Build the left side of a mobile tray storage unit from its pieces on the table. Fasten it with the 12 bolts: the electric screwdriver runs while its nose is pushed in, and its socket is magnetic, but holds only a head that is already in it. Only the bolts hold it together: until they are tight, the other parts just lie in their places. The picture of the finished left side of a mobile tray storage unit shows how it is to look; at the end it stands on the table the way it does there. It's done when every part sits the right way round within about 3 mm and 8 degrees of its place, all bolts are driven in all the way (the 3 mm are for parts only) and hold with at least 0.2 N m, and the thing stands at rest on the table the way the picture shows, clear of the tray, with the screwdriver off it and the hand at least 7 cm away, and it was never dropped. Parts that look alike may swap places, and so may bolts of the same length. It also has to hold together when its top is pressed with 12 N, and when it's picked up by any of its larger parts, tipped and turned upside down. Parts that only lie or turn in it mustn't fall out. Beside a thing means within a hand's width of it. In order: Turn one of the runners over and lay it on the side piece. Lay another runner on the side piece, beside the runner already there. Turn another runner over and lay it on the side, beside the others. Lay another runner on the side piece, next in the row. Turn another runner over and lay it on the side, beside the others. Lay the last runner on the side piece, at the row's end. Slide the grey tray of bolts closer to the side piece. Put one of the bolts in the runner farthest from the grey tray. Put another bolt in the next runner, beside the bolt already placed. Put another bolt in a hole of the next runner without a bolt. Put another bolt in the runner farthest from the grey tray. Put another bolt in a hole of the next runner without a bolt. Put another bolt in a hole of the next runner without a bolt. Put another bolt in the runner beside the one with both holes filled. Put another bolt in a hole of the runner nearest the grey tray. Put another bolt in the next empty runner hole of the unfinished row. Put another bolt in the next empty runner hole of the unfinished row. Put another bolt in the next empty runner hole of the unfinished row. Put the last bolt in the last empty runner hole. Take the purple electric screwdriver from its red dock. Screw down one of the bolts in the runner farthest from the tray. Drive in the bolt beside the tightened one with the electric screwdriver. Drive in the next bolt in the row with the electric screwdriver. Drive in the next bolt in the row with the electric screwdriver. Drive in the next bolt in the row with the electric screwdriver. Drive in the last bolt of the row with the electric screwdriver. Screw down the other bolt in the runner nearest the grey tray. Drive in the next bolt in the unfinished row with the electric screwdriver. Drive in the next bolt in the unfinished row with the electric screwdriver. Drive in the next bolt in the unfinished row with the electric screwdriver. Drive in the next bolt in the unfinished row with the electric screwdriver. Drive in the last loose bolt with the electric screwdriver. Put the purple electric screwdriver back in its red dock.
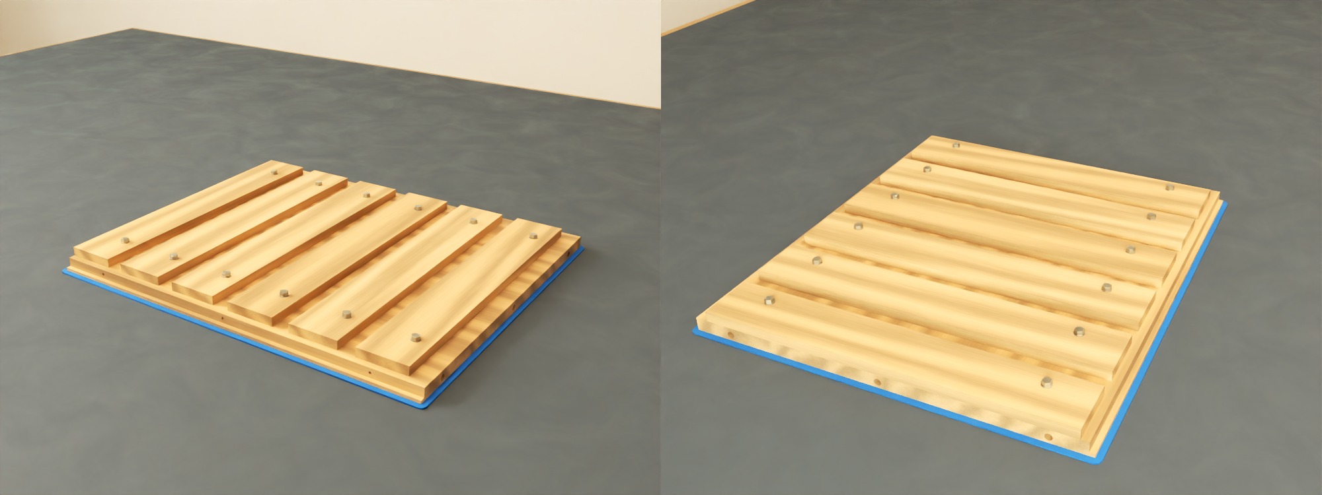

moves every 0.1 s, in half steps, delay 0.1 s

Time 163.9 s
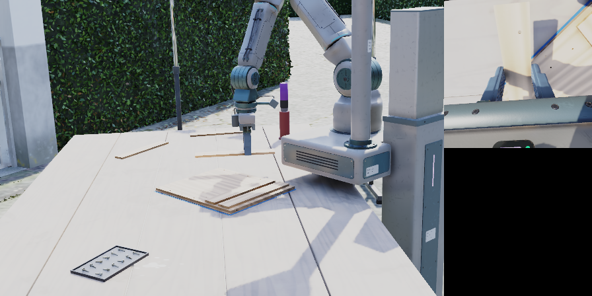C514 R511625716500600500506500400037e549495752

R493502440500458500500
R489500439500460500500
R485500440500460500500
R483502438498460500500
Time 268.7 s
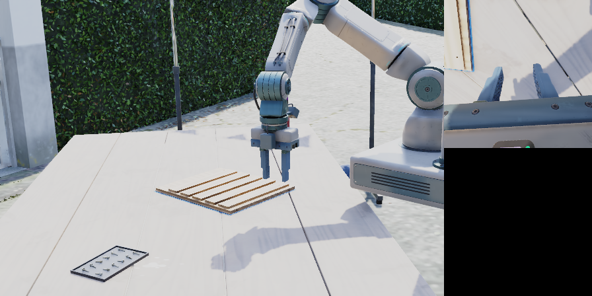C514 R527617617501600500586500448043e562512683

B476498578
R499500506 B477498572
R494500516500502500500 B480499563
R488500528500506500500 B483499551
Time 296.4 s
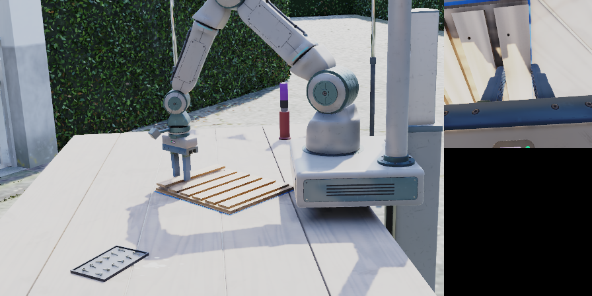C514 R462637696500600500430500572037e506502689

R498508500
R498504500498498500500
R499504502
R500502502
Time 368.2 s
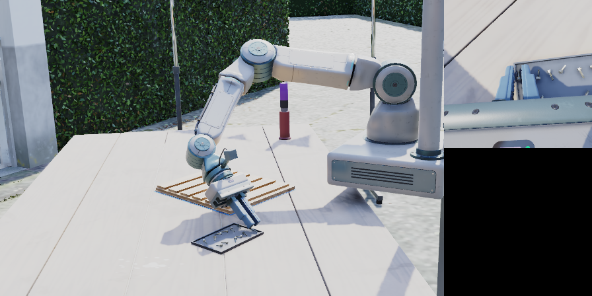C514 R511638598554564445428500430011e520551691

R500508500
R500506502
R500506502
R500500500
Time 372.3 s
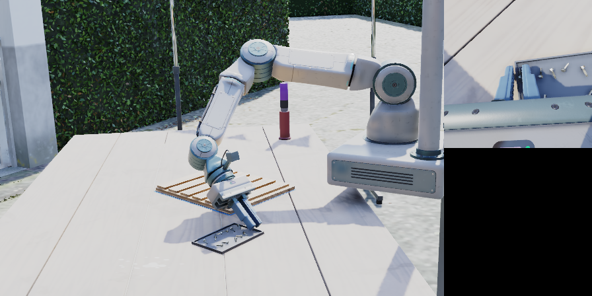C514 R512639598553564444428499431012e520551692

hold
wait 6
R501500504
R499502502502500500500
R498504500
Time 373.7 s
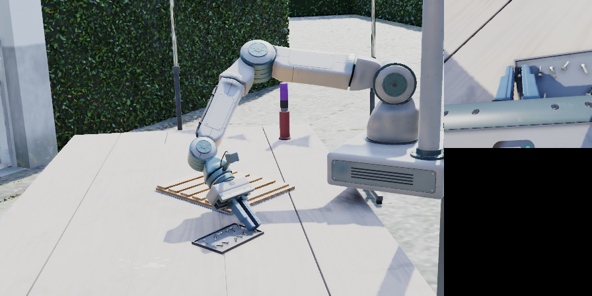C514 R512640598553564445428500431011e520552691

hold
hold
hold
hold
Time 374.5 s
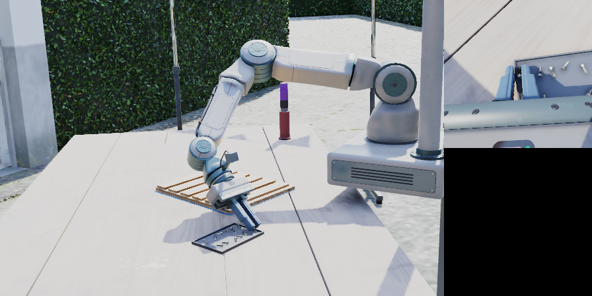C514 R512639598553564445427500431009e520551691

hold
hold
hold
hold
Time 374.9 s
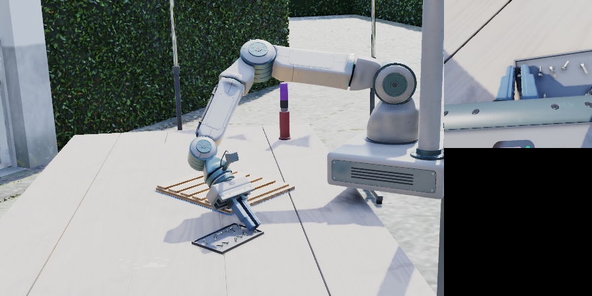C514 R512639598553564445427500431009e520551691

hold
hold
hold
hold
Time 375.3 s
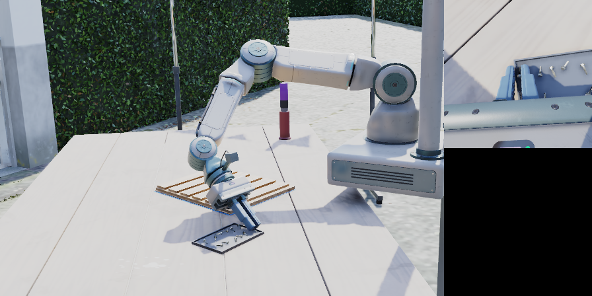C514 R512639598553564445427500431009e520551691

hold
hold
hold
hold
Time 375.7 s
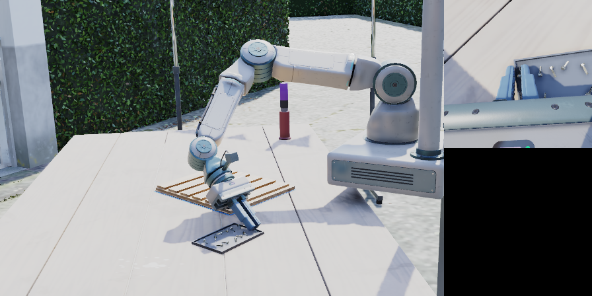C514 R512639598553564445427500431009e520551691

hold
hold
hold
hold
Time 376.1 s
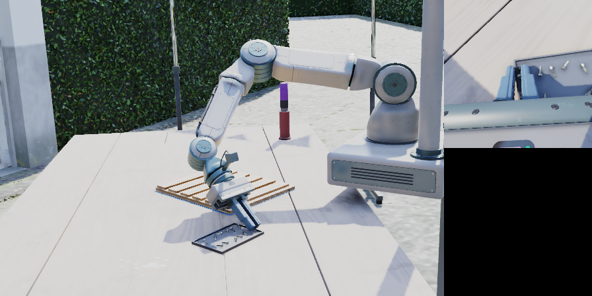C514 R512639598553564445427500431009e520551691

hold
hold
hold
hold
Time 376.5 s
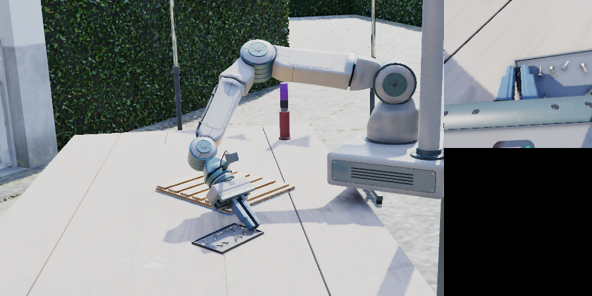C514 R512639599553564445427501431006e520551691

hold
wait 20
R500500500500500500515
R500500500500500500508
hold
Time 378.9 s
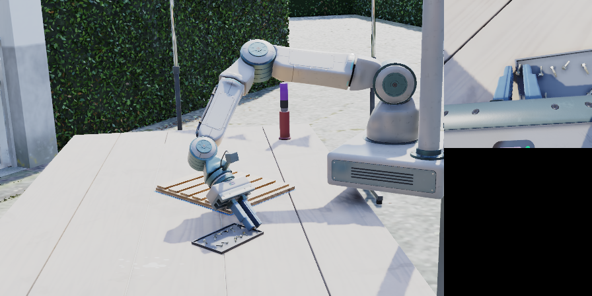C514 R512639599553565445427501431021e520551691

hold
R500498500
R500492500
R500486502500500500504
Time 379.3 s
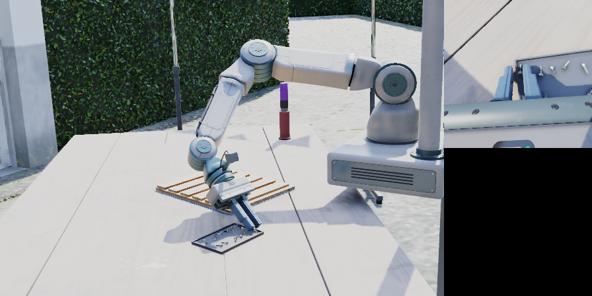C514 R512639598553565445427500431014e520551691

R501482504
R500484502
hold
hold
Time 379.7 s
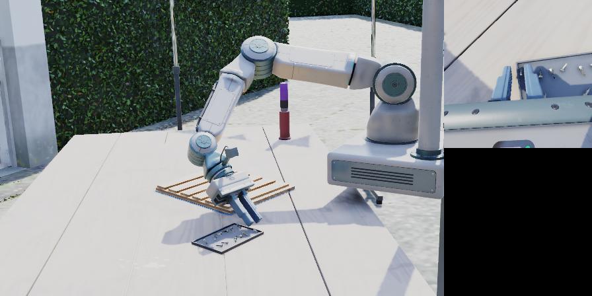C514 R512636599553565445427500431018e521549692

hold
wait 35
R500500500498502500496
R501502498498508500500
R501504494500514500500
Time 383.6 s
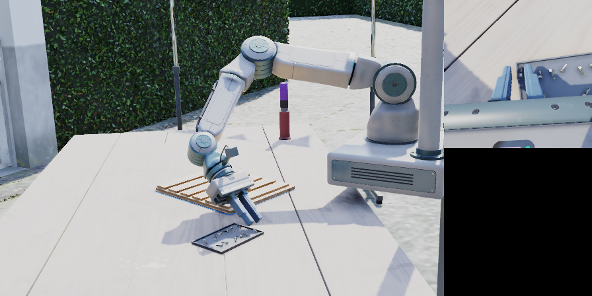C514 R512636599553564444427500431018e521549692

R500506492500516500506
R500506492500516500500
R501508496500512500500
R501508498
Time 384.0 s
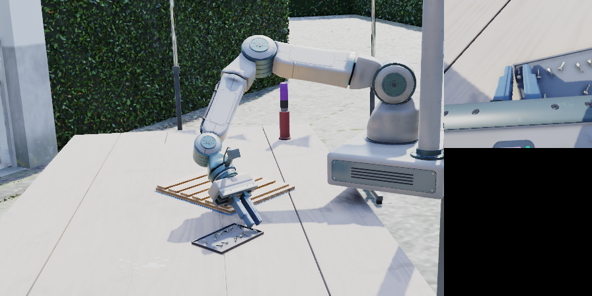C514 R512637597547564439421500439014e521548694

R502510500500502500500
R500510502
R500508502
R498506500
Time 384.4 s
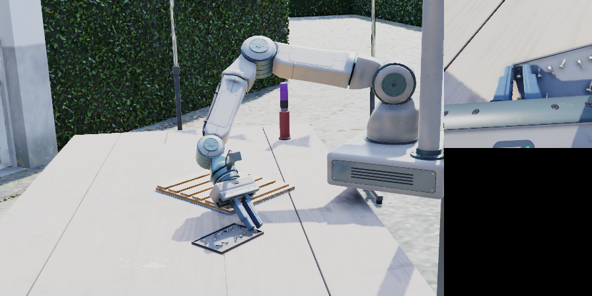C514 R512639597545564438419500441014e521549695

R500506500
R500500500
hold
hold
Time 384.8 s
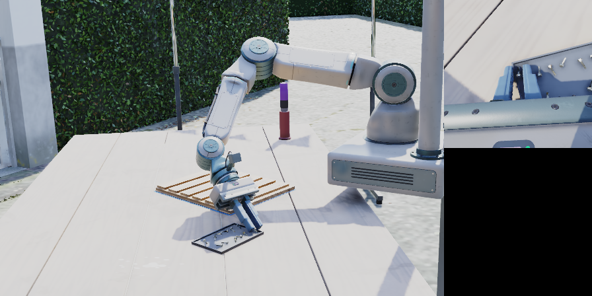C514 R512640597545564438419500441014e521550695

hold
hold
hold
R500500500500500500486
hold
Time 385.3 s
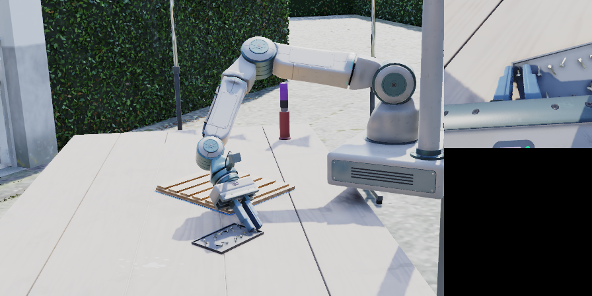C514 R512640597545564438419500441012e521550694

hold
hold
hold
hold
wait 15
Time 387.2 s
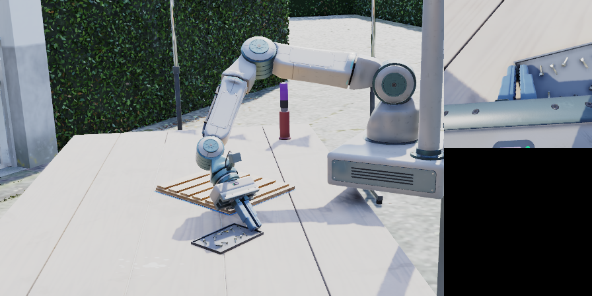C514 R512640598546564438419501441006e521549694

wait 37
R498486499
R498466500
R497442511500502502500
R497428530505504503500
R490434558510506506500
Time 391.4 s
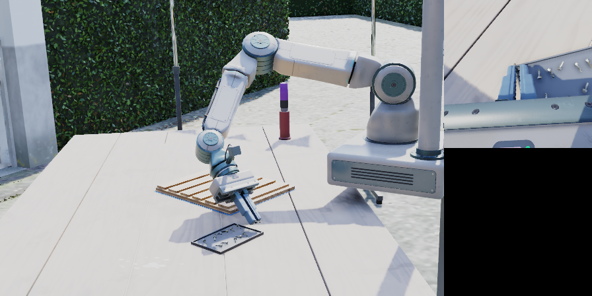C514 R512634598545565438419500441006e522545696

R482456585513506509500
R476478603515508511500
R475490609517508510500e539450548
R477496609517508510500
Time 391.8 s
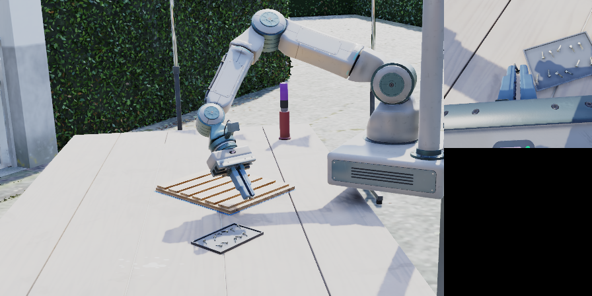C514 R509624613538572441416500446006e530530704

R479498608516508508500
R479500608518508508500
R479500608519508510500
R477500609519508510500
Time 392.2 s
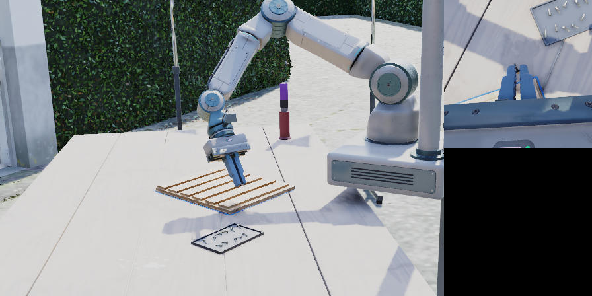C514 R504623635529580448413500451006e537521712

R478500611519508510500
R478502612518508508500e531474525
R478504611518508508500
R474504612518510508500
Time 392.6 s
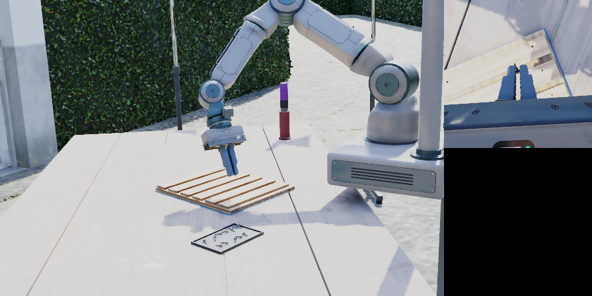C514 R500624657521588458410500456006e544514716

R474502610518510508500
R475500609518508508500
R478498611518508508500
R479498608518508508500e520490514
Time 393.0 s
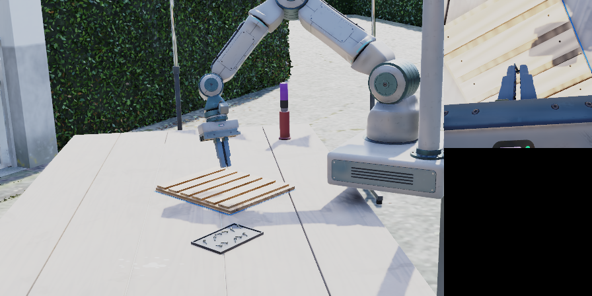C514 R495624680514594468408500462006e549511720

R479496608520508507500
R481498608520510507500
R479498606520510507500
R479506600518508506500
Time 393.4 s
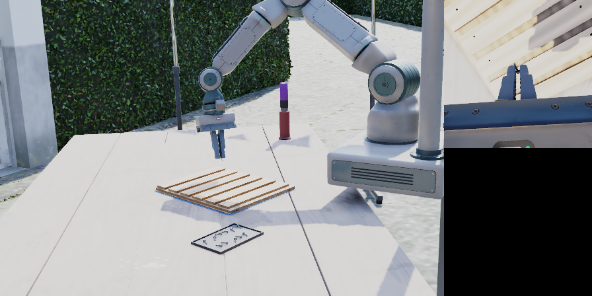C514 R491623701507598480405500467006e552509722

R481516589516506504500
R487526565511506503500
R493532539507504502500e491520513
R499526515
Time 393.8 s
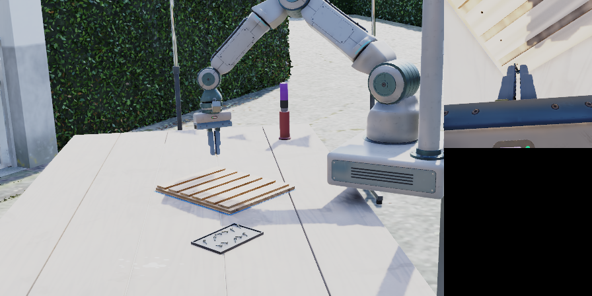C514 R487626719503599490404500472006e552511724

R499514504502500501500
hold
hold
hold
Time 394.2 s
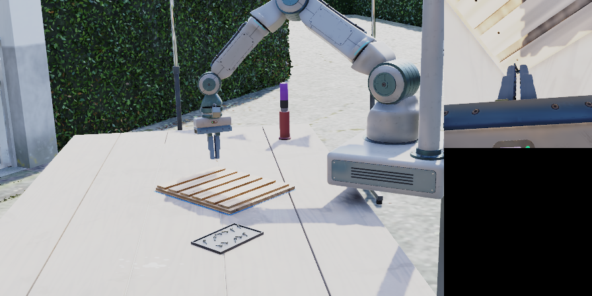C514 R486629721502600492404500473006e551512724

hold
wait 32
R500504498504500501500
R497510495509500502500
R494514491516500504500
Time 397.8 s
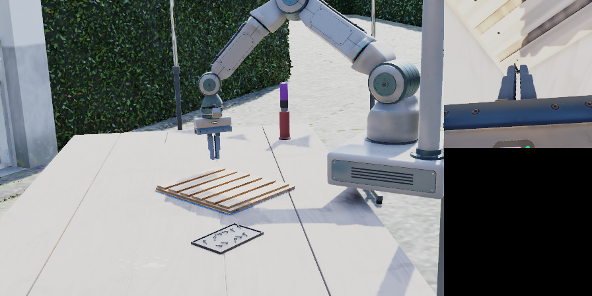C514 R486630721502600493404500473006e551512724

R494516491517500504500
R494512493516500504500
R497510495511500503500
R499506496507500502500
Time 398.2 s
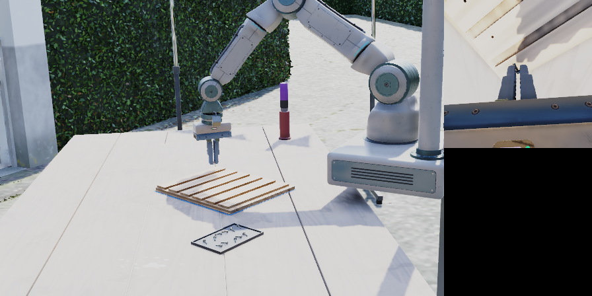C514 R485633719499600504404500473006e547511717

R500506498
R502506501
R503506505
R504502507
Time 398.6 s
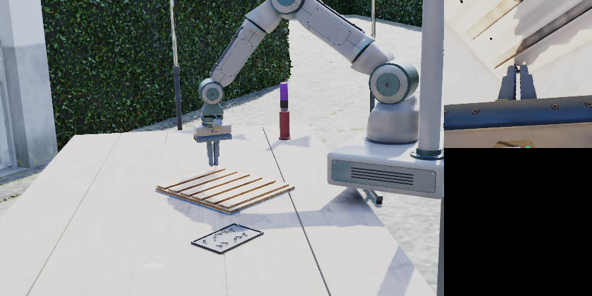C514 R485634719499600506404500473006e546511715

R503500505502500501500
R500500502513500503500
R499502496526500506500
R498502492535500510500
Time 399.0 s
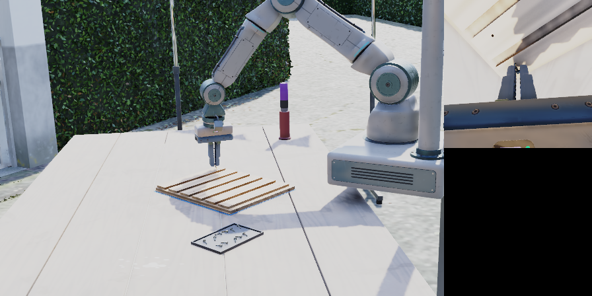C514 R486634720497599511404500473006e546510713

R500502490540500511500
R502502493540500511500e473494373
R503502495540500511500
R502502500527500508500
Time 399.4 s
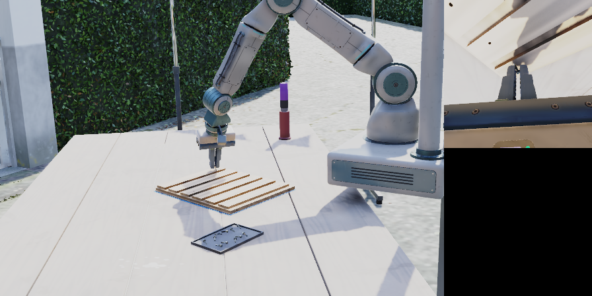C514 R486635719490593536404500473006e540508691

hold
hold
hold
hold
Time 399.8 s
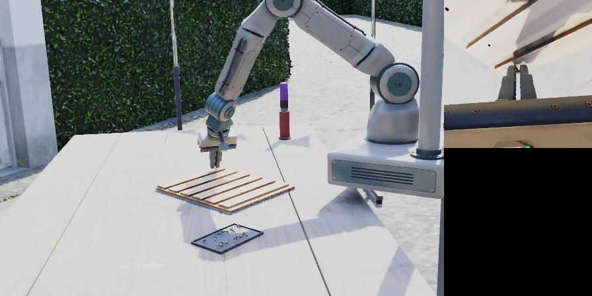C514 R486635718488589544404500473006e538508680

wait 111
R502502500
R502498500
R501492498
R500486500
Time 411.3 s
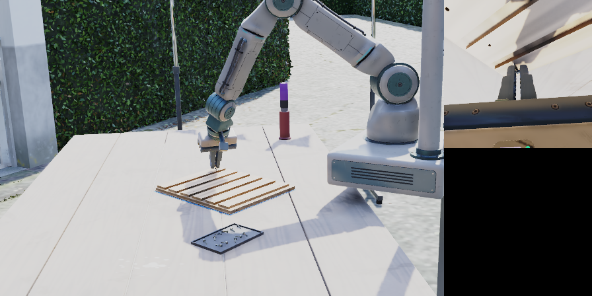C514 R486635718488589544404500473006e539508680

R500482502
R501478506493500498500
R504474507486500495500
R509476512476500494500
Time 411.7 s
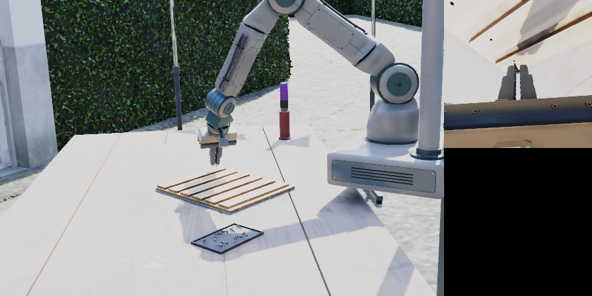C514 R486631718488590543404500473006e541506682

R515482517469500491500
R515488521463500491500
R514494521460500489500
R514498521458500490500
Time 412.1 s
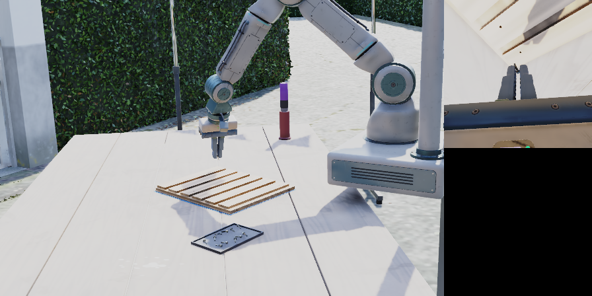C514 R488628722494597525404500473006e547502700

R515500521458500490500
R515500521458500490500
R515498521458500490500e531544600
R514498523460500489500
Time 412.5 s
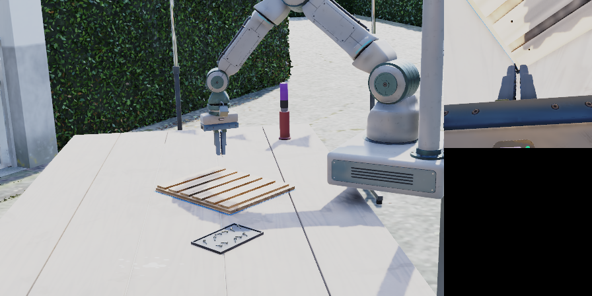C514 R492627726501600497404500473006e554507721

R516498525460500489500
R516500523460500487500
R515500521460500487500
R514500521460500489500
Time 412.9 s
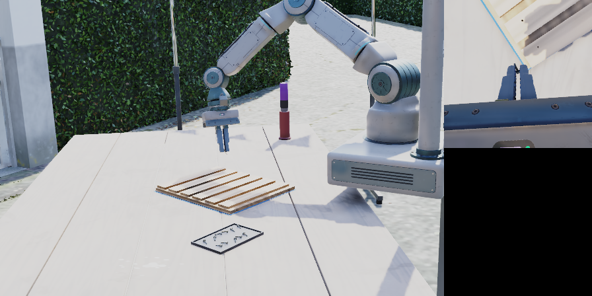C514 R495627730509595470404500473006e558517738

R514500523460500489500
R516504525460500489500
R517508527460500489500
R516522523462500489500
